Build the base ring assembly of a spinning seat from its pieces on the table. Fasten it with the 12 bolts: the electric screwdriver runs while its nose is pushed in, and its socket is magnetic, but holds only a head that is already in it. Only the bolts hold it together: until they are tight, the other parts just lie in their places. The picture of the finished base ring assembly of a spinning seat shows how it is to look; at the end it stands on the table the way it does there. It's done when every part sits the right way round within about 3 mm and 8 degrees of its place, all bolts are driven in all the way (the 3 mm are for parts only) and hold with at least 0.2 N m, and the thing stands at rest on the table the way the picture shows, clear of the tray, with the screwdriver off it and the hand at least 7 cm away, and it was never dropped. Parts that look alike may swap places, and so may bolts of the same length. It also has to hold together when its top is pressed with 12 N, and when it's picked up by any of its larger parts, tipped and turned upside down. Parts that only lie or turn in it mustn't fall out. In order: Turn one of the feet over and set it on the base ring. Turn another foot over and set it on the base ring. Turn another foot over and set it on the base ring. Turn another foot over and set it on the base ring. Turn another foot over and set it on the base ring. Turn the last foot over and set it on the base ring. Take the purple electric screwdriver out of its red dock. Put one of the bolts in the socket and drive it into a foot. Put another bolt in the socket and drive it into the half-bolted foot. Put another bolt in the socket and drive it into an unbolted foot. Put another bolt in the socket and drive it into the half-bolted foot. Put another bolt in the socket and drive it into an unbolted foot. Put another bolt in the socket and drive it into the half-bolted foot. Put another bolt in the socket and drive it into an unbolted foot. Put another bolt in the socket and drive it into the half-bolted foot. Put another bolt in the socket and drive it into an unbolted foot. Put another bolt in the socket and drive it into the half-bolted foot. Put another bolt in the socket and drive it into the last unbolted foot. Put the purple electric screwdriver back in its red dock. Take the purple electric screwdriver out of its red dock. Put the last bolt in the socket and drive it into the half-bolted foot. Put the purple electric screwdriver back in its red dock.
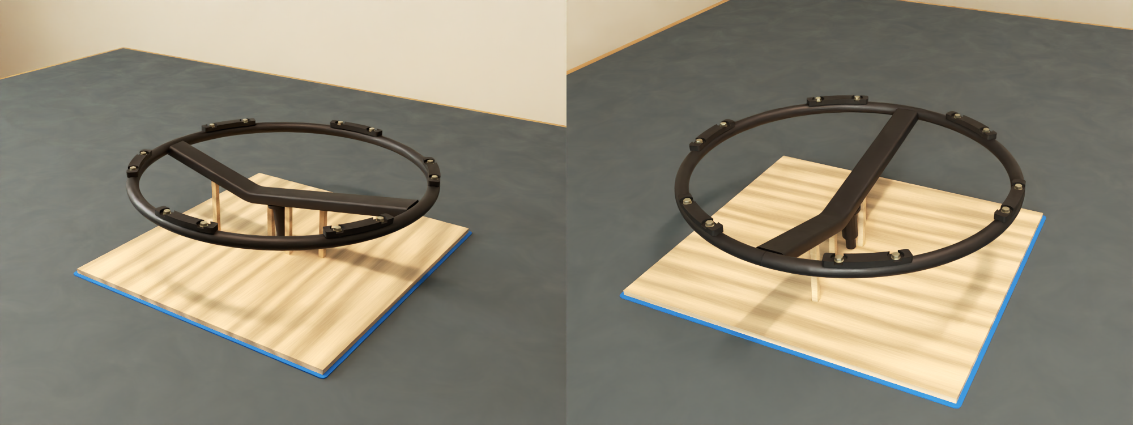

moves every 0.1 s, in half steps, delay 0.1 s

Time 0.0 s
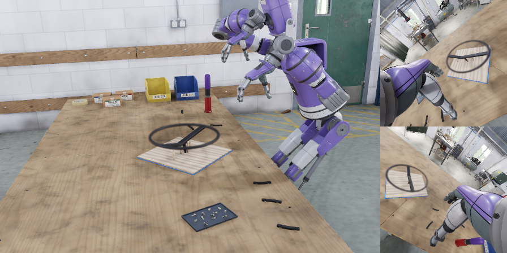C519 R551572711500600500401500483096t515488623i521606624m504606625r487607622e538541778 L558592603500600500599500516096t515512623i521394624m504394625r487393622e635595606

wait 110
R500502500500500497500
R503506500498500493500
R507514501498500485500e496510510
R511522502497500476500
R516526500495500466500e493522520
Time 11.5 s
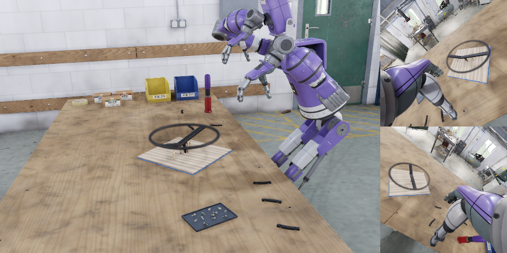C519 R553575711510600499402509483096t515488623i521606624m504606625r487607622e538543780 L558592603500600500599500516096t515512623i521394624m504394625r487393622e635595606

R521530500492502458500e492528527
R528530501490504448500e492534533
R534528501486506440500e493544539
R540520497483508432500e493550544
R542508494478512422500e496554550
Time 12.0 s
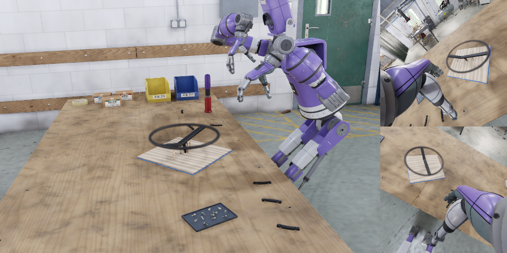C519 R562581711554583488416552484096t515488623i521606624m504606625r487607622e536553789 L558592603500600500599500516096t515512623i521394624m504394625r487393622e635595606

R540490490476518415500e501558554
R529476488471526408500e505564558 Le498502499
R513458485470532401500e511568563
R486442485466540396500e517574566
R452422487466548393500e526566568
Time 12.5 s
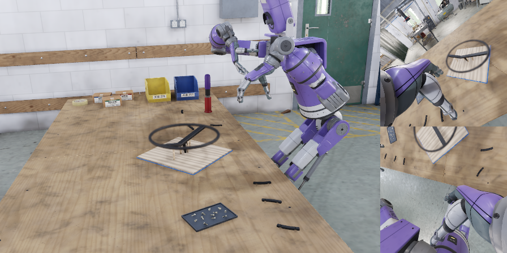C519 R569571706589513456475594477096t515488623i521606624m504606625r487607622e537569803 L558593603500600500599500516096t515512623i521394624m504394625r487393622e635596607

R409422495466558387500e534568573
R363434507467568383500e542566574
R322458527471574384500e550560573
R284490555475582380500e557554571
R260530588478586380500e564546570
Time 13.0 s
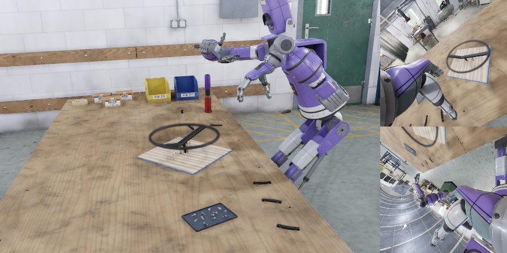C519 R530554709518433428543572445096t515488623i521606624m504606625r487607622e548584821 L558592603500600500599500516096t515512623i521394624m504394625r487393622e635595606

R244578624481592374500
R252614660480594371500e566530558
R280640687479592370500
R327638691474584376500
R365628687462578379500
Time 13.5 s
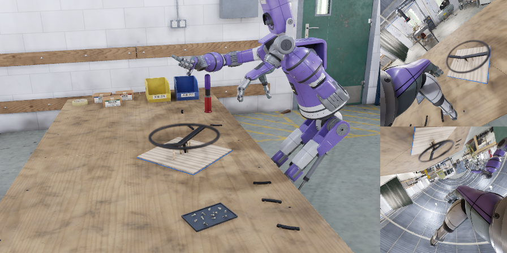C519 R467583751408473473526509404096t515488623i521606624m504606625r487607622e563591835 L558592603500600500599500516096t515512623i521394624m504394625r487393622e635596606

R407602663452570391500
R439578639443564402500
R463560614433560409500
R482546593428558415500e498524490
R499538571429552424500
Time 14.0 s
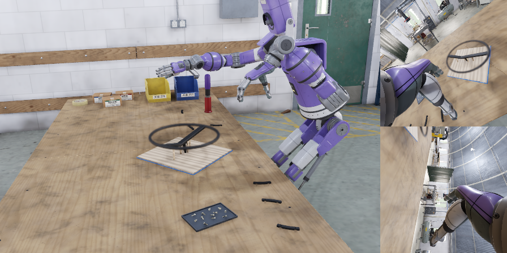C519 R453606787418555516459464416096t515488623i521606624m504606625r487607622e566594835 L558592603500600500599500516096t515512623i521394624m504394625r487393622e635596606

R514534557430548428500e495522488
R523528547435544435500e495520488
R529528536442540441500e496520489
R535524530450536445500e498514493
R540520524456530450500e498512493
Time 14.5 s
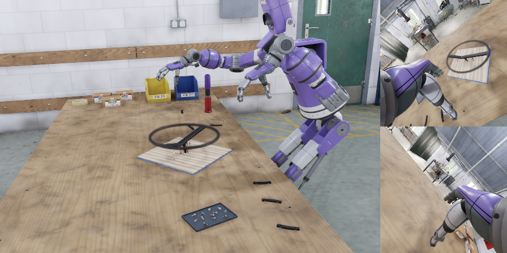C519 R461616798467594494413467463096t515488623i521606624m504606625r487607622e565599833 L558592603500600500599500516096t515512623i521394624m504394625r487393622e635596606

R538516520462524456500e500512494
R535514515468518461500
R535512512471516464500e498508496
R530504511477512472500
R526506507481510476500e500508494
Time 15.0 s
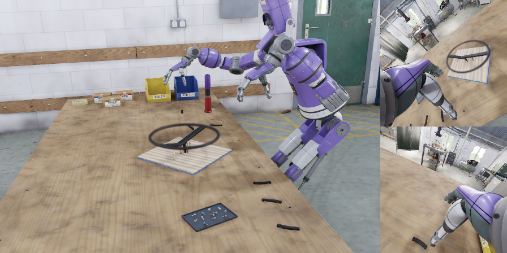C519 R471619801496595470401491485096t515488623i521606624m504606625r487607622e565601832 L558592603500600500599500516096t515512623i521394624m504394625r487393622e635596606

R520504504487506481500
R514504502492504488500
R506500502497502495500
hold
hold
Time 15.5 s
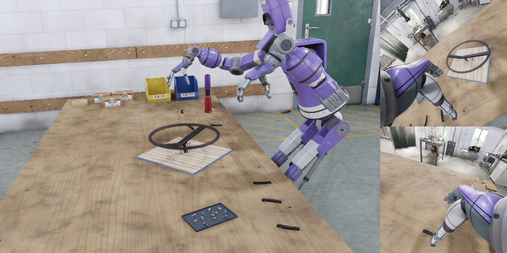C519 R474620801504593463401500489096t515488623i521606624m504606625r487607622e565601832 L558592603500600500599500516096t515512623i521394624m504394625r487393622e635596606

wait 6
Rt500501500i500499500m500499500r500499500
R500508500t500506501i500494501m500493500r500493500
R500520500t500511501i500489501m500488500r500488500
R502540501t500515501i500486501m500488500r500488500
R503558500t500513500i500488500m500488500r500488500
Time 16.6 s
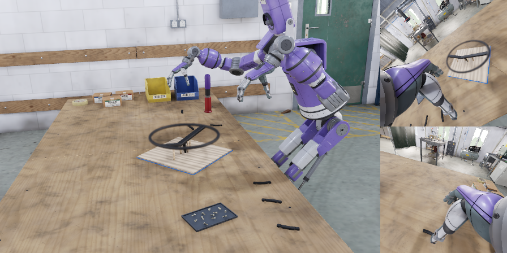C519 R474621801504593463401500489090t515494624i521599625m504599625r488600622e566602832 L558592603500600500599500516096t515512623i521394624m504394625r487393622e635596606

R504572498t500512500i500489500m500488500r500488500
R501576498t500513500i500489500m500488500r500488500
R500562500t500513500i500488500m500488500r500488500
R500542500t500511500i500488500m500488500r500488500
R499518502t500509500i500488500m500488500r500488500
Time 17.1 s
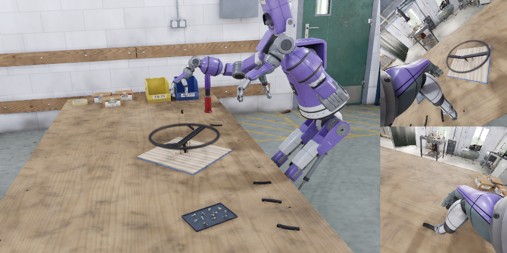C519 R475639801504593463401500489046t515517624i521577626m504578625r488578622e569609831 L558592603500600500599500516096t515512623i521394624m504394625r487393622e635596606

R499508502t500509500i500494500m500489500r500489500
Rt500507500i500494500m500495500r500495500
R500500500t500503500m500496500r500497500
Ri500498500m500499500
Rt501509498i500494499m500496499
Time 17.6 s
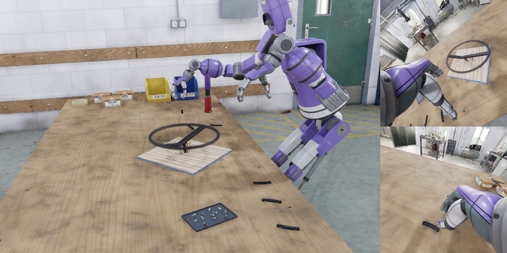C519 R475640801504593463401500489024t515527625i521566626m504566625r488567622e569609830 L558592603500600500599500516096t515512623i521394624m504394625r487393622e635596606

Rt500502500i500499500m500499500
hold
Rm500501500
Rm500501500
hold
Rt500499500
Ri500501500
Rt500493501i500509502m500495497r500498499
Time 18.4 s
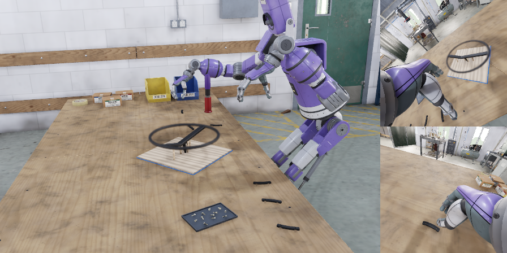C519 R475640801504593463401500489022t515528625i521565626m504565625r488566622e569609830 L558592603500600500599500516096t515512623i521394624m504394625r487393622e635596606

Rt500481502i498522502m501483482r501485490
Rt500468500i496532499m502478464r502473469
Rt500467497i495530496m501486459r502476457
Ri496519496m501496474r501491459
Rm501499488r501500479
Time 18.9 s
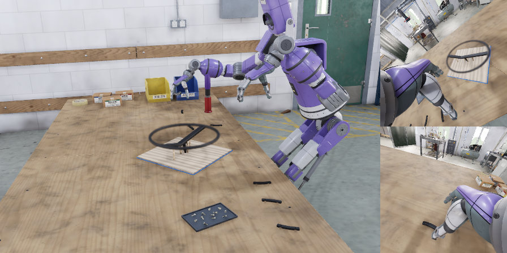C519 R475640801504593463401500489067t515492624i516603624m506543581r490538577e569609830 L558592603500600500599500516096t515512623i521394624m504394625r487393622e635596606

Rm500500494r501500492
Rm500500495r500501496
Rt500499500m500501497
Rt500502501i500497501
R500508500t500512502i500488502
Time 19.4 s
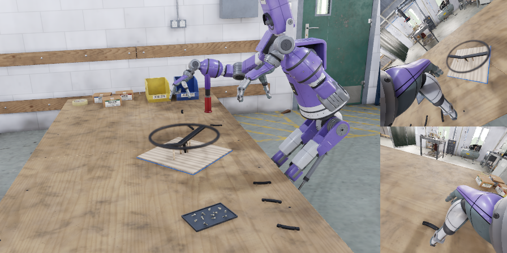C519 R475640801504593463401500489072t515488623i515606624m506543574r490540567e569609830 L558592603500600500599500516096t515512623i521394624m504394625r487393622e635596606

R498518499t500516501i500483499
R498536499t500513498i500486496
R497552497t500509493i500489488
R498554499t500510486i501489484
R500542500t501510485i501490488
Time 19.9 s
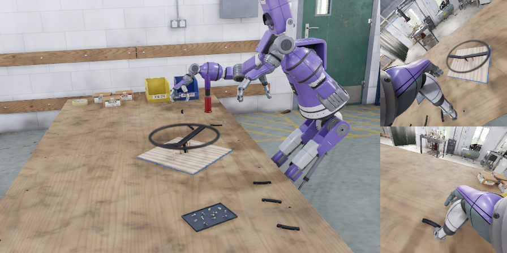C519 R474650801505593463401500489038t515509618i516581614m506544574r490540566e570612828 L558592603500600500599500516096t515512623i521394624m504394625r487393622e635596606

R500524500t501511489i501490494
Rt501512495i501490499
Rt501510498i501495500
Rt501509499i501495500
Rt500499499i501497499r500500499
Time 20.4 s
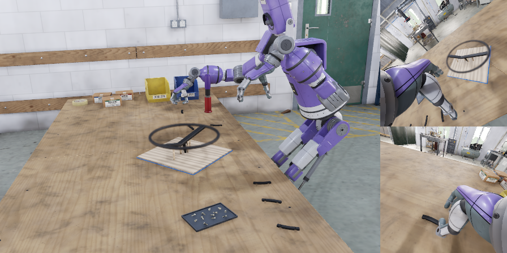C519 R474653801504593463401500489016t517525607i517569608m506544574r490540566e570614827 L558592603500600500599500516096t515512623i521394624m504394625r487393622e635596606

Rt500505497i502490495m500500497r500500497
Rt501514494i503482491
Rt502520492i503481490m500500497r500500497
Rt502515495i502490496m500500497r500500497
Rt499490505i497514507m500500502r500500503
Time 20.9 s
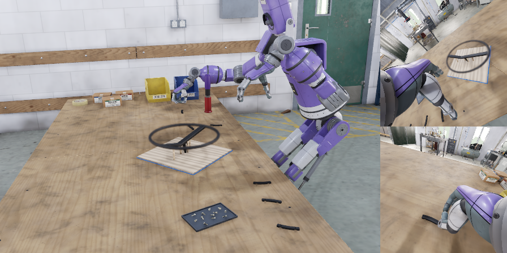C519 R474653801504593463401500489000t518539601i521552601m506544570r490540562e570614828 L558592603500600500599500516096t515512623i521394624m504394625r487393622e635596606

Ri497514507m500500504
Rt499489504
hold
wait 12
R500502497
R501510490t500504499i500497499m500500499r500500499
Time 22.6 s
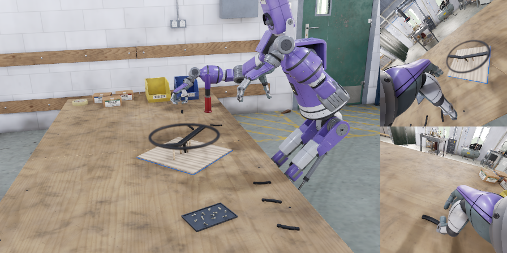C519 R474653801504593463401500489011t517528606i518565607m506544574r490540566e570614827 L558592603500600500599500516096t515512623i521394624m504394625r487393622e635596606

R506520478t501508497i501493497m500500497r500500497
R509534463500502500500t501510496i501490496
R510540455t500498501i499502501m500500501r500500501
R508534464i499505503
R503522481
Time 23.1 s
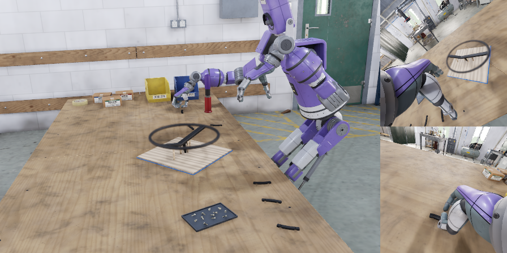C519 R476660793504593463401500490003t518534604i518561606m506544573r490540565e572618825 L558592603500600500599500516096t515512623i521394624m504394625r487393622e635596606

R501516493
R501514498
hold
hold
hold
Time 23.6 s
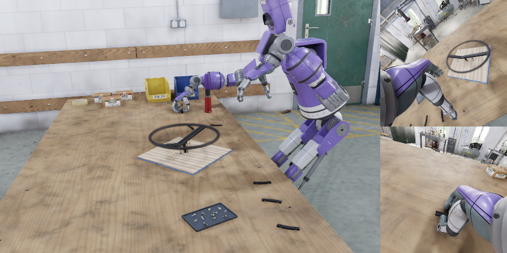C519 R476663792504593463401500490009t517530606i518564608m506544574r490540566e572619824 L558592603500600500599500516096t515512623i521394624m504394625r487393622e635596606

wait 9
R498502499
R497502500
hold
R500502500
hold
hold
R500500500
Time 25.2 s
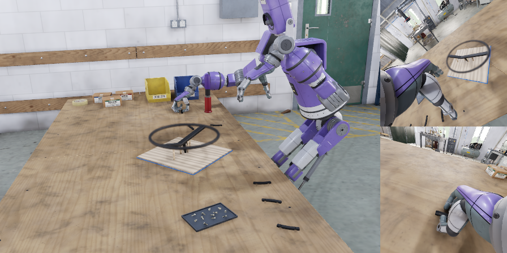C519 R476663792504593463401500490009t517530607i518564608m506544574r490540566e572619824 L558592603500600500599500516096t515512623i521394624m504394625r487393622e635596606

Rt500500501
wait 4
Rt500505500i500495500
hold
Ri501495500
Ri501495500
Ri501495500
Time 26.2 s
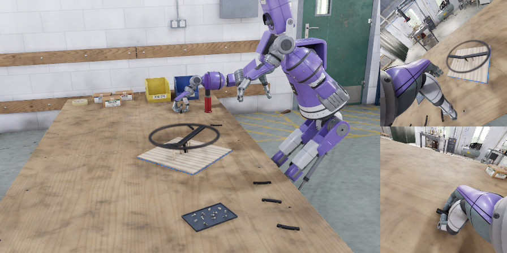C519 R476663792504593463401500490002t518534607i518559608m506544574r490540566e572619824 L558592603500600500599500516096t515512623i521394624m504394625r487393622e635596606

Rt500499500i500499500
Rt500500498i500498498m500500499r500500499
Rt500501498m500500497r500500497
Rt500503498i500496498
Rt500503499m500500497r500500497
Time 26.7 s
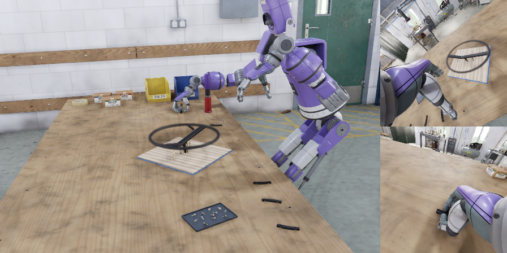C519 R476663792504593463401500490001t518534606i519557607m506544572r490540564e572619824 L558592603500600500599500516096t515512623i521394624m504394625r487393622e635596606

Rm500500497r500500497
Rm500500497
Rm500500497r500501498
Rr500501498
hold
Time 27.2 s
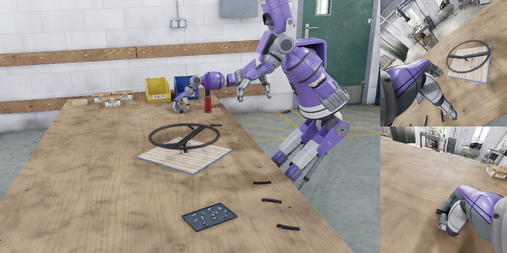C519 R476663792504593463401500490001t518534606i519556608m507544567r490541559e572619824 L558592603500600500599500516096t515512623i521394624m504394625r487393622e635596606

Rm500500499
hold
hold
Rt500502499
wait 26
Li499500500m500508500r500503501
Li497500500m500530494r500525500
Li495500500m501553474r501555484
Li495500500m502551453r502558458
Lm502529458r502537446
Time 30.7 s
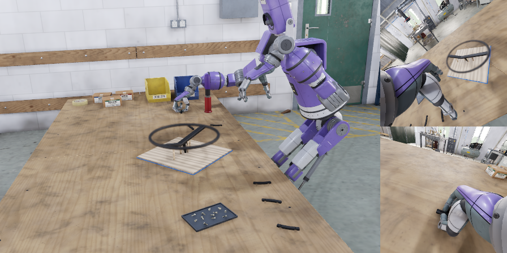C519 R476663792504593463401500490001t518534606i519556608m507544566r490541559e572619824 L558592603500600500599500516080t515512623i517395624m505439609r488437614e635596606

Lr501511465
Lm500501492r501502485
Lr501500496
Lm500500499
hold
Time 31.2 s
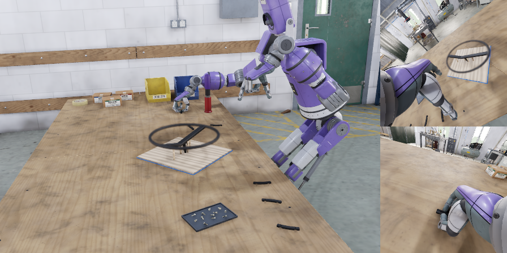C519 R476663792504593463401500490001t518534606i519556608m507544566r490541559e572619824 L558592603500600500599500516072t515512623i515395624m506456574r490460567e635596606

Lr500500499
R500500500
R500492500
R500482500
R501468498
R503454500
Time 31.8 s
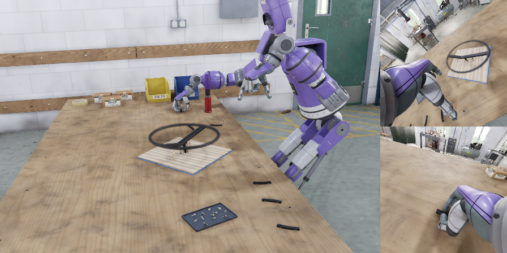C519 R476660792504593463401500490001t517534606i519556608m507544566r490541559e572618825 L558592603500600500599500516072t515512623i515395624m506456574r490460566e635596606

R502428501
R503408503
R499396502
R497392500
R494386500
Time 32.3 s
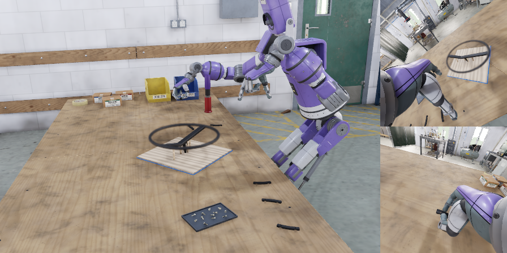C519 R476637792503593463401500490001t518534606i519556608m507544566r490541559e569611829 L558592603500600500599500516072t515512623i515395624m506456574r490460566e635596606

R496384502
R497384500
R498386499i501497498
R500396497
R500406497
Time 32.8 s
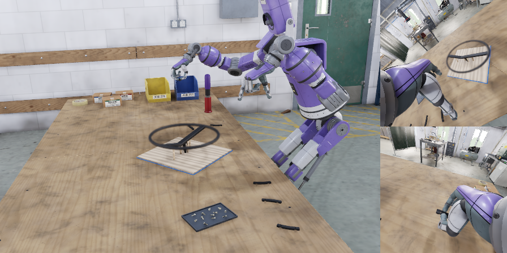C519 R476608792504593463400500490001t518534606i519556608m507544566r490541559e561599829 L558592603500600500599500516072t515512623i515395624m506456574r490460566e635596606

R503432500
R503458503
R503480503
hold
hold
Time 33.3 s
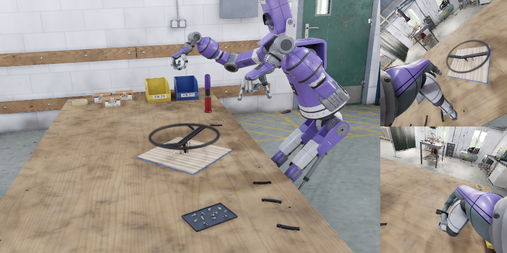C519 R476598792504593463401500490001t518534606i519556607m507544566r490541559e558595829 L558592603500600500599500516072t515512623i515395624m506456574r490460566e635596606

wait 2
Rt501502500
hold
Rt501503499
Ri500497499
hold
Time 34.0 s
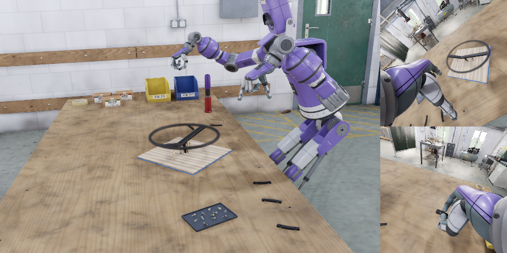C519 R476598792504593463401500490001t518534607i519556607m507544566r490541559e558595829 L558592603500600500599500516072t515512623i515395624m506456574r490460566e635596606

hold
hold
B500502500
B502506500
B504511500
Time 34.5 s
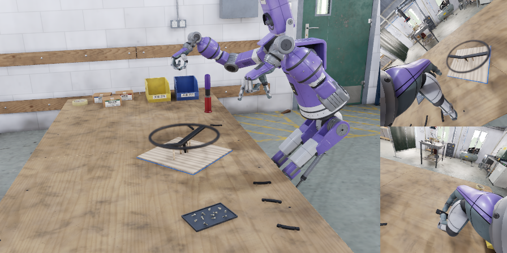C519 R476598791504593463401500490001t518534607i519556608m507544566r490541559e558595828 L558592602500600499599500516072t515512623i515395624m506456574r490460566e635596605

B506517500
B507522499
B508527499
B509531499
B511535500
